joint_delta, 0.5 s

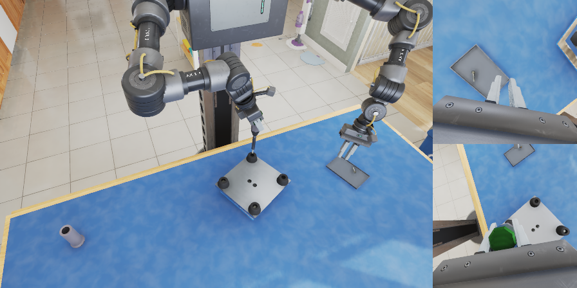R joints 75 21 -93 122 -65 -21 96, 381 -15 262, 2 42 -91, 100 -4 0, 32. L joints 74 47 -123 88 -24 -1 -85, 506 316 95, 17 -34 -93, -58 -80 19, 17. Torso joints 896. Base. Camera 981 -350 929, -63 18 -75, 31 95 -2

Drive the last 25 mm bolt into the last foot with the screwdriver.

R481502483483521483470468 L487359466275325541607500 T501 B500500500
